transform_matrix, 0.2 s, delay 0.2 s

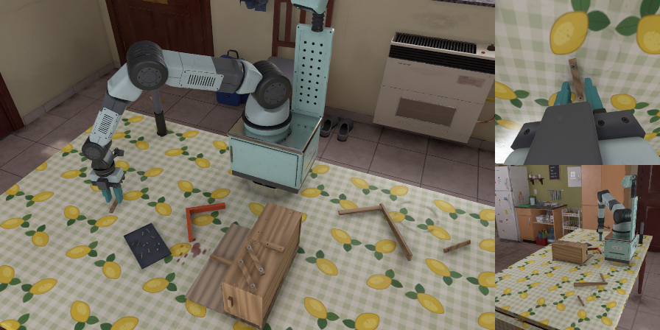R 333 -453 785, 0 0 -100, 31 -95 0, 29. Camera 1009 379 1735, -69 -33 -64, -42 91 -2
matrix: 0.951 0.310 0.003 0.333 0.310 -0.951 0.004 -0.453 0.005 -0.003 -1.000 0.785; gripper: 0.029

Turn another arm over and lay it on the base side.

matrix: 0.951 0.310 0.004 0.333 0.310 -0.951 0.004 -0.453 0.005 -0.003 -1.000 0.773; gripper: 0.022
